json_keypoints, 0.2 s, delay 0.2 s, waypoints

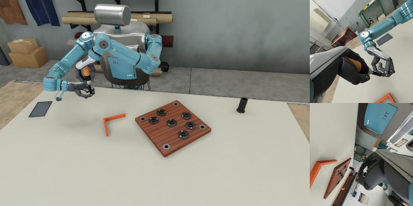R 578 -34 923, 32 87 -37, -94 35 0, 0, tips 18 40 106, 19 53 107, 7 45 64. L 590 -30 1037, 3 -7 -100, -47 88 -7, 21, tips 15 -23 124, 25 -61 126, 6 -56 125. Base. Camera 1351 481 1550, -76 -16 -63, -18 98 -3
{"right": {"points": [539.5, -138.0, 967.6, 587.8, -37.1, 923.1, 569.1, -30.1, 923.1], "thumb": [17.9, 39.6, 105.8], "index": [19.1, 53.4, 107.4], "middle": [6.8, 44.9, 64.0]}, "left": {"points": [586.3, -22.0, 1156.8, 580.1, -12.0, 1035.6, 599.3, -47.7, 1038.5], "thumb": [14.9, -22.8, 124.2], "index": [24.6, -60.6, 125.9], "middle": [5.9, -56.3, 125.4]}, "base": [0.0, 0.0, 0.000]}

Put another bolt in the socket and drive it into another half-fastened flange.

{"right": {"points": [539.0, -138.5, 967.9, 587.3, -37.5, 923.4, 568.6, -30.5, 923.4], "thumb": [18.2, 41.9, 104.2], "index": [19.7, 50.0, 105.1], "middle": [6.8, 44.0, 63.6]}, "left": {"points": [585.5, -22.6, 1155.1, 582.6, -18.7, 1034.5, 595.0, -42.0, 1036.4], "thumb": [15.9, -34.7, 122.3], "index": [23.1, -52.5, 123.9], "middle": [5.7, -53.2, 123.2]}, "base": [0.0, 0.3, 0.000]}
